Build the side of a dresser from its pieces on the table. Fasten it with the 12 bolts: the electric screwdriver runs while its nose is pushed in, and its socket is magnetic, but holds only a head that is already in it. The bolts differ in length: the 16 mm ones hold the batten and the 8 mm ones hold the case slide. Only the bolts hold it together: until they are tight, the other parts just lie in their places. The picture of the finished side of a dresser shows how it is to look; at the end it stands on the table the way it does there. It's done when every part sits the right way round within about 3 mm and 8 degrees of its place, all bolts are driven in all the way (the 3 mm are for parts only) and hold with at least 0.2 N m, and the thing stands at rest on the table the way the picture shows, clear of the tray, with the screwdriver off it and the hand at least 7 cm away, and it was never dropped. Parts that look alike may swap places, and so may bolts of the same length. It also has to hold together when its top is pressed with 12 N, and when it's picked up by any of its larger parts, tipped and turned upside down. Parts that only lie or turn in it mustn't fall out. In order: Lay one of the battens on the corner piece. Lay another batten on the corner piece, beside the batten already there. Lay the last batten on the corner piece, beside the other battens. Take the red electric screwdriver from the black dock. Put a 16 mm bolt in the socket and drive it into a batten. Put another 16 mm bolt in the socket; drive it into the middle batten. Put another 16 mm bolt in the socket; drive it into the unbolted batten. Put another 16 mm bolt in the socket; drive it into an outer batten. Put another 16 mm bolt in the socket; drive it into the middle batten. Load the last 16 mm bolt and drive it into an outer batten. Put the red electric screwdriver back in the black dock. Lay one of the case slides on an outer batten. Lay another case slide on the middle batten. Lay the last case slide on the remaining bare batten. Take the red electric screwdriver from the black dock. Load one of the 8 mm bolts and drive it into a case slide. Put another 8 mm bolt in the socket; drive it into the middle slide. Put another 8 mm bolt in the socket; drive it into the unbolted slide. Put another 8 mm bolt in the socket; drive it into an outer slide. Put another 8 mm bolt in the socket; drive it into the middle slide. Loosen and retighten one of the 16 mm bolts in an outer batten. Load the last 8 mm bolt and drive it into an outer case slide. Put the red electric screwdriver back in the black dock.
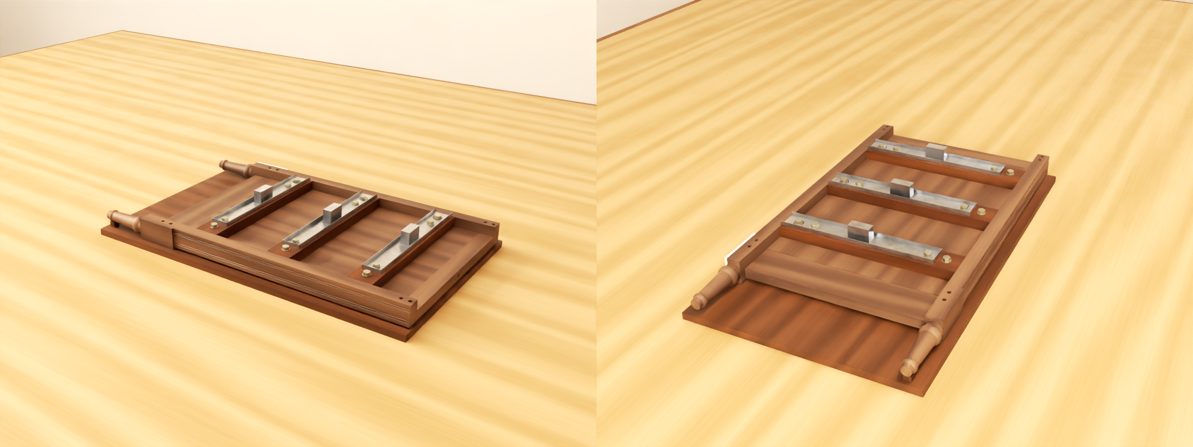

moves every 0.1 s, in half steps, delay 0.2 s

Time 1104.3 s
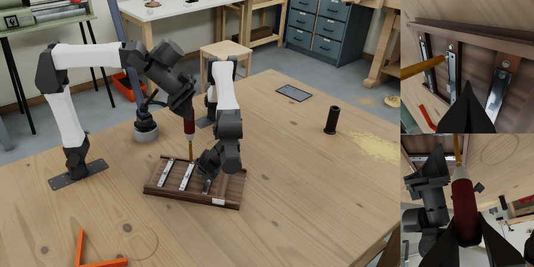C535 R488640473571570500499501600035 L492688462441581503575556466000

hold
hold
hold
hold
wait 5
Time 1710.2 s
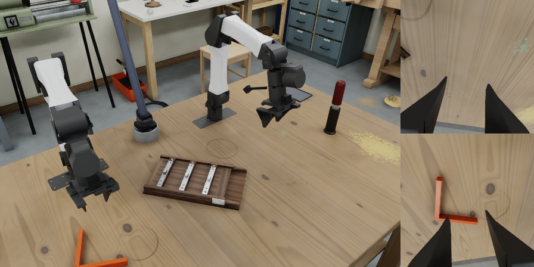C535 R424669408516597480581499559056 L558668504515597479581500558062

done
